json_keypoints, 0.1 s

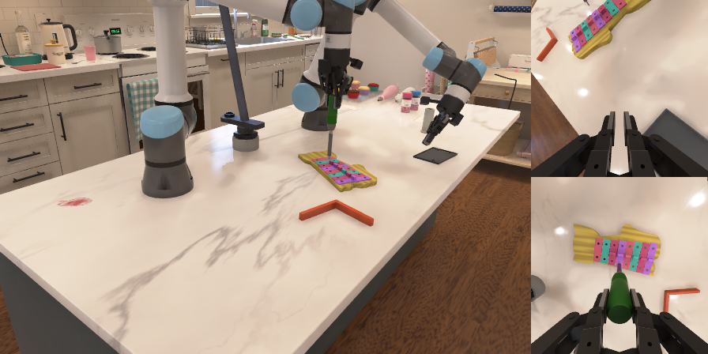R 372 -22 243, 0 0 -100, 94 -34 0, 29. L 584 274 92, -22 -58 -79, -52 75 -41, 12. Camera 979 -1115 516, -57 72 -39, 78 62 1
{"right": {"points": [372.3, -22.6, 362.8, 349.3, -14.0, 242.9, 395.1, -30.8, 242.8]}, "left": {"points": [610.7, 343.3, 186.8, 575.8, 286.1, 86.0, 592.4, 262.0, 99.0]}}

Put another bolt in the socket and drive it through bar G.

{"right": {"points": [369.3, -25.2, 345.0, 359.8, -21.9, 225.1, 378.6, -28.8, 225.0]}, "left": {"points": [606.5, 341.8, 193.6, 579.3, 295.6, 84.9, 592.8, 267.8, 98.5]}}
